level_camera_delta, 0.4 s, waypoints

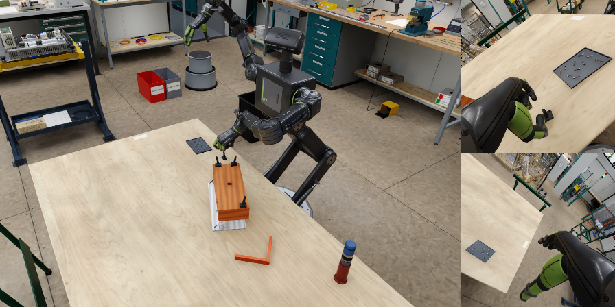R -160 582 1897, 0 100 0, -84 0 -54, 96, tips 15 -12 123, 21 106 124, 4 106 125, -13 107 122, -28 104 102. L -18 1043 1578, -6 98 18, 94 -1 33, 18, tips 16 -24 106, 17 -70 108, 7 -43 74, -10 -40 66, -21 -39 60. Base. Camera 1103, 1 56 83, 100 -2 0

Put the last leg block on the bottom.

R500500500 L505564499500499500501t500500500i500500500m500500500r500500500l500500500 B500500500
